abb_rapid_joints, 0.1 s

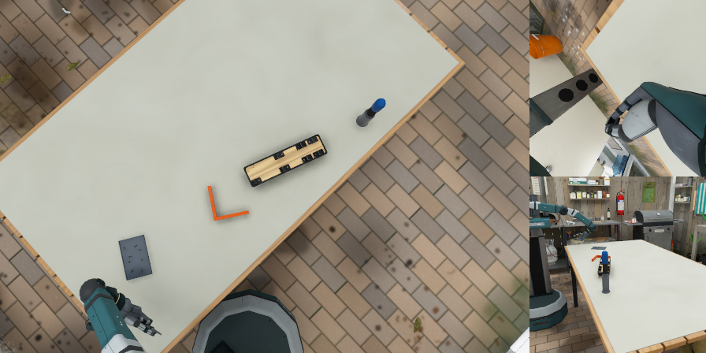R joints -96 90 37 111 -8, 3 425 120, 19 -98 9, -9 -11 -99, 6, tips 16 31 124, 16 59 125, 6 45 63. Torso joints 710. Base. Camera 529 440 1386, 8 8 -99, 72 -69 1
MoveAbsJ [-96.2,89.8,37.2,111.2,-7.6], vmax, fine, tool0;
g_MoveTo 5.7;
Set_thumb [15.7,31.1,124.2];
Set_index [16.4,58.6,125.4];
Set_middle [6.2,44.9,62.6];
Set_torso [710.3];
Set_base [0.0,0.0,0.0];

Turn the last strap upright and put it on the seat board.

MoveAbsJ [-96.7,90.3,36.6,111.8,-16.3], vmax, fine, tool0;
g_MoveTo 0.0;
Set_thumb [17.1,41.9,121.3];
Set_index [17.2,48.8,122.2];
Set_middle [6.2,44.9,62.9];
Set_base [-0.2,0.0,0.0];
